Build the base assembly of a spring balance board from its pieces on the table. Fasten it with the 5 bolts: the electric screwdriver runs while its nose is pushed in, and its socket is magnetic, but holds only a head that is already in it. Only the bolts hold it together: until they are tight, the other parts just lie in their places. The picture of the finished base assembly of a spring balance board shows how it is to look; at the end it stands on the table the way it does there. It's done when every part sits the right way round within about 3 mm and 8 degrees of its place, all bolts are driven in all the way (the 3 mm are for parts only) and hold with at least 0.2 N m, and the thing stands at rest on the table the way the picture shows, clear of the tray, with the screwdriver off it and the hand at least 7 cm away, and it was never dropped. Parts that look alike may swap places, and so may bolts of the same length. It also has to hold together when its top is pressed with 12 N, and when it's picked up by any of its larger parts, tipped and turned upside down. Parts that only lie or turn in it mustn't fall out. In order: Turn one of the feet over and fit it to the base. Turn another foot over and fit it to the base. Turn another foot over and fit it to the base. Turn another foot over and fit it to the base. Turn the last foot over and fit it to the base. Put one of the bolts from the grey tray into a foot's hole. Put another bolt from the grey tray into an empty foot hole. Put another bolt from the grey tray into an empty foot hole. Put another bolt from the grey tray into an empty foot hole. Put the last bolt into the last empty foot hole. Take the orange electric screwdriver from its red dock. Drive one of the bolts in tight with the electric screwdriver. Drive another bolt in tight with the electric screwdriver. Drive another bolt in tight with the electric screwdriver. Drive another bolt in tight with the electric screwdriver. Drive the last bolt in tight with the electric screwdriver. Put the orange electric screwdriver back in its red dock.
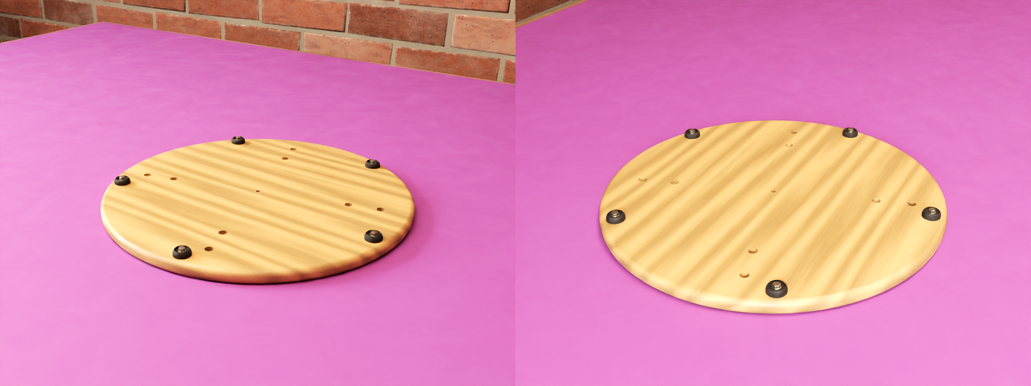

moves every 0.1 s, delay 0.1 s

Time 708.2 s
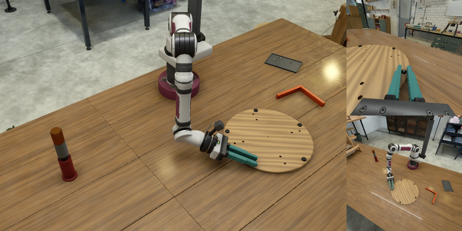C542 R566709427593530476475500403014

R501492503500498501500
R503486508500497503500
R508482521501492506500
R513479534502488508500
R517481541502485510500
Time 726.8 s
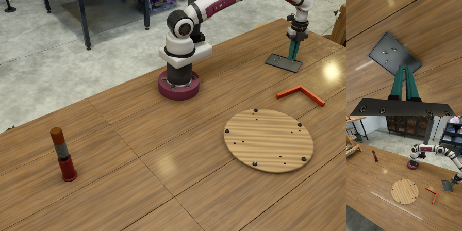C542 R635708575502600496600499507006

R493485457512513501500
R493488456513513501500
R493490455512513500500
R493492455512514499500
R492493455512514498500
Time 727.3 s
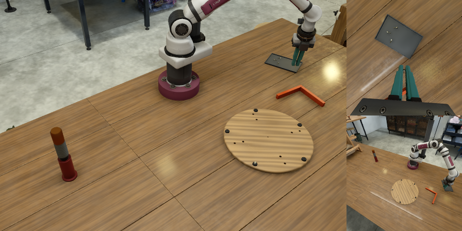C542 R630701550505598520598499480006

R492493454512513498500
R492493454512513497500
R493494454512513496500
R493496454511513496500
R492497454511513496500
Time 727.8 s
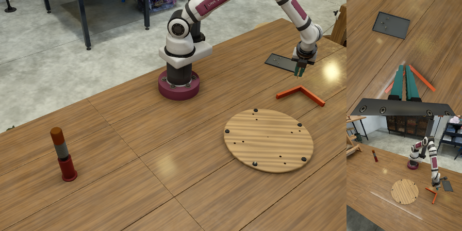C542 R626697528518591538591499459006

R491498455511514495500
R491498455510514494500
R491498455509513493500
R490499455509513493500
R490499455510513492500
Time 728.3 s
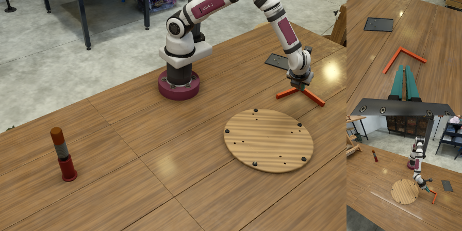C542 R620696501541577549577500436006

R490499454509514491500
R490500453508514491500
R490502454508513491500
R490502454508513490500
R490503454507514490500
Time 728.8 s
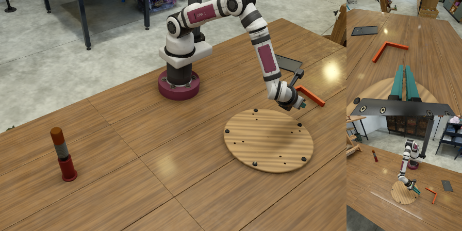C542 R615696479563562548561500421006

R490503454507514490500
R490504455506514489500
R489506455506514489500
R489510456505514489500
R490514460504513489500
